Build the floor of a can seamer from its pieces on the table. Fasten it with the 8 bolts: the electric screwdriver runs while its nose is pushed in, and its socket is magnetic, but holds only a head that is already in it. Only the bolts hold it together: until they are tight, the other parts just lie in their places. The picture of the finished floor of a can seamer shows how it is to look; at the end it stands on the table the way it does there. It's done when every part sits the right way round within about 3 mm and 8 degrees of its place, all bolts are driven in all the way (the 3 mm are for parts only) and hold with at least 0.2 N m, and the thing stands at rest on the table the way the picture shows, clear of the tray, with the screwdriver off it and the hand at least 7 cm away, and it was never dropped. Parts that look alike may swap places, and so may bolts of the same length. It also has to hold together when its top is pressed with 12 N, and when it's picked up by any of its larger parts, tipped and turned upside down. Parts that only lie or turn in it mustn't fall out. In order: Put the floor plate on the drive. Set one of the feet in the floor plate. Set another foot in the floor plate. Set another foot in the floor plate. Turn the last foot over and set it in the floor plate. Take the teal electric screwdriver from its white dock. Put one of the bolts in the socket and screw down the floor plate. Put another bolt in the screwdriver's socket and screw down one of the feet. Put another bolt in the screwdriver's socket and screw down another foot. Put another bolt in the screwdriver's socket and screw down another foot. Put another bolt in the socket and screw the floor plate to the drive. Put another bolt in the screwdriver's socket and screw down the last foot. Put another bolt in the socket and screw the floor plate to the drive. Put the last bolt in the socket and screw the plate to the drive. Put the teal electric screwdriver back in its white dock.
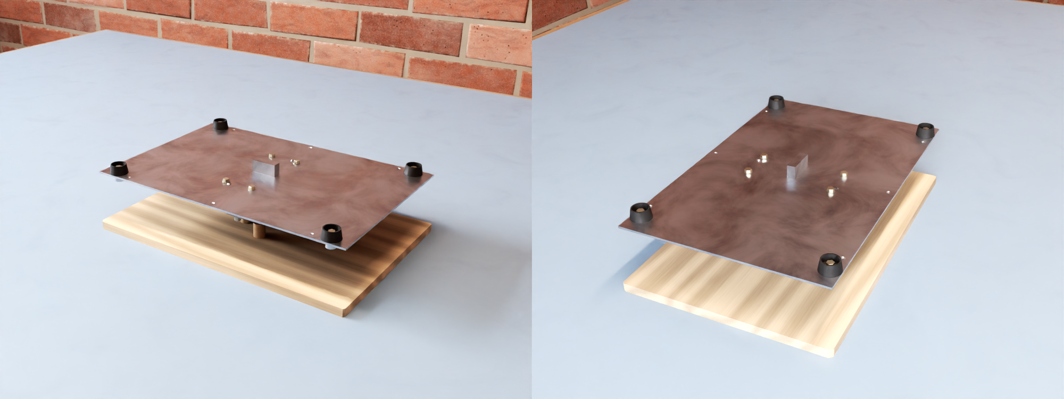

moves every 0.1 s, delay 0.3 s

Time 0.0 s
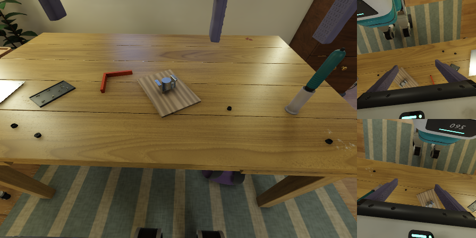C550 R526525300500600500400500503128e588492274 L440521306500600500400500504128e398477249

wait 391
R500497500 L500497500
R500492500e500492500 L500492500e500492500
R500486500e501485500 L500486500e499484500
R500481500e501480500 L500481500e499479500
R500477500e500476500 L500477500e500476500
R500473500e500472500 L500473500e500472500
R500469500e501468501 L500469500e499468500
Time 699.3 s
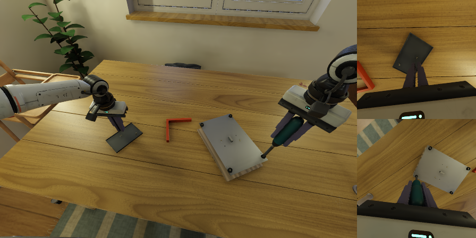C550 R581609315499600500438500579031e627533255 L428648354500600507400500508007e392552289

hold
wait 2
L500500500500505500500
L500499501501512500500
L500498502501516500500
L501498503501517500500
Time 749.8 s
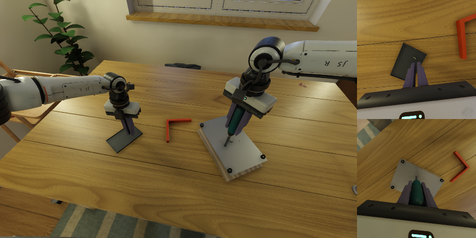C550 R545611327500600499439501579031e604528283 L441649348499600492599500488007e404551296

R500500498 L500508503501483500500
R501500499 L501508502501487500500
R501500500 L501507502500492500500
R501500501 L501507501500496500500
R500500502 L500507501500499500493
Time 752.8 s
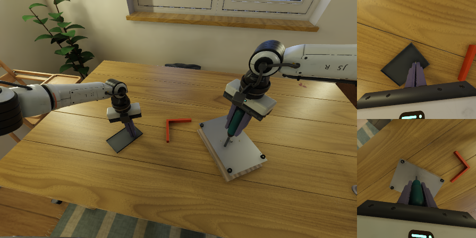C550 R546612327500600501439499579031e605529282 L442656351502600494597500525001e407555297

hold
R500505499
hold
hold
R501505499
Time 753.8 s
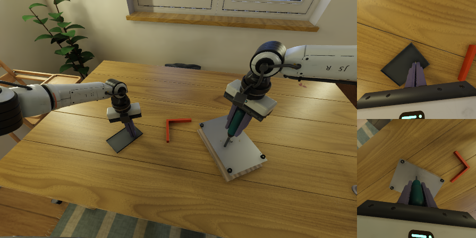C550 R546613327499600501439499579031e605530282 L442656351502600494597500525001e407555297

hold
R501505498
hold
hold
R501505499
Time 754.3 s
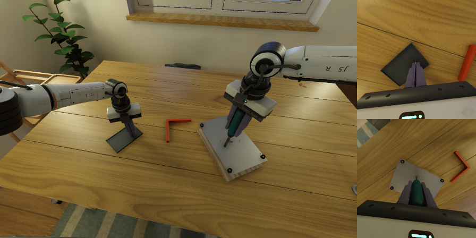C550 R546613327499600501439499579031e605530282 L442656351502600494597500525001e407555297

hold
hold
hold
hold
hold
hold
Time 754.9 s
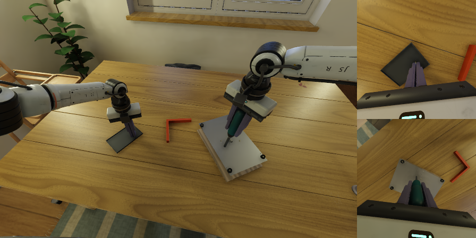C550 R546613327499600501438498579031e605530282 L442656351502600494597500525001e407555297

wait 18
R500503499 L499499500
R500499500 L499490500
R499493501 L500480500500502500500
R499487501 L504473497500505500500
R498478500500499500500 L508472495500509500500
R496468499500497500500 L510478493500513500500
R491466498500494500500 L513486492499516500500
R484474496500488500500 L515492491499517500500
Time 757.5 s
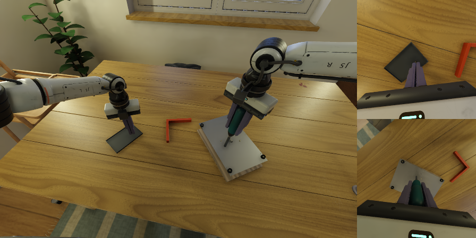C550 R545610327499600500438499579031e605528282 L442648350502600494598500521001e404551296

R478483495500483500500 L515495491500518500500
R475490494500482500500e484492509 L514498491501518500500
R475493493500482500500 L514500492502518500500
R476494493500481500500 L515500492503518499500
R475494494500481500500 L515500493504518498500
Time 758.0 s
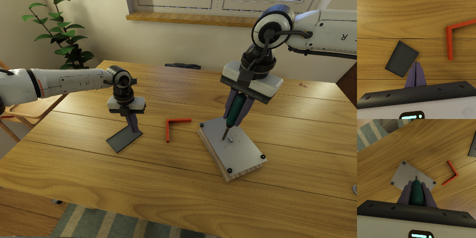C550 R539596325499600500426499567031e601523283 L449641345499600493600500492001e404546296

R475494495500482500500 L515501493506517497500
R474494495500482500500 L515501494507516497500e494495497
R475495494500482500500 L516500494508515496500
R475496494500481501500 L516500494508515494500
R475496494500481501500 L516500493509515493500
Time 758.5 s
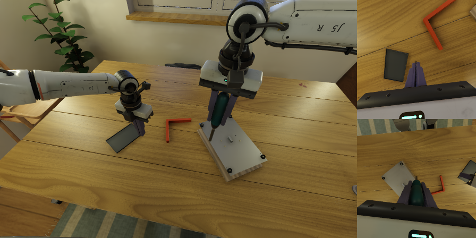C550 R525593322499600500407499537031e592521288 L457640341500600501591500459001e403546296

R474495494500482500500 L518499493509514493500
R476498494500483500500 L518499493509513492500
R480503495500485500500 L517499493509513491500
R486510497500490500500 L517499493509513490500
R492514498500495500500 L517499493508513490500
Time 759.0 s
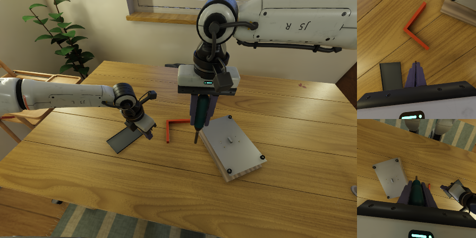C550 R511592319499600499400499503031e582521293 L467642338513598516576500435001e398546293

R498510499 L517499493508512489500
R500502500 L518499493508512489500
L518498492507512488500e489505492
Re500498498 L517497492507512488500
L517497491506513488500
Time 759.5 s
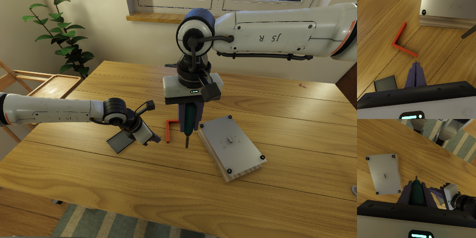C550 R504597317500600499401499486031e576524295 L477641333537589526556500417001e389551287

L518497490505513487500
R500500499500499500500 L517499490505512487500
R500500500 L517498491505512487500
L516498492504511488500
R500499500 L516497493504511488500
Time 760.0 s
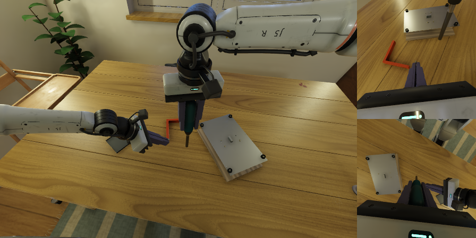C550 R504595317500600499401499486031e576522295 L486638329560576524537500407001e386551284

L516496490503512488500
L515496489503512487500
L515496489502512486500
L516496489501513486500
L516495489501513486500
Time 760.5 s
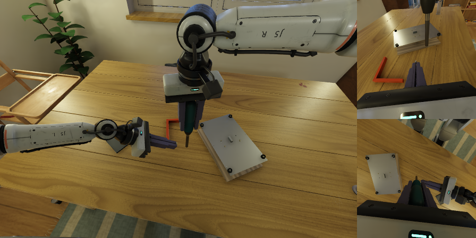C550 R504595317499600499401499485031e577522295 L495637324580559513516500401001e384565278

L515495489501511486500
L512496491500509489500
L509498494500507493500
L505499497500504496500
hold
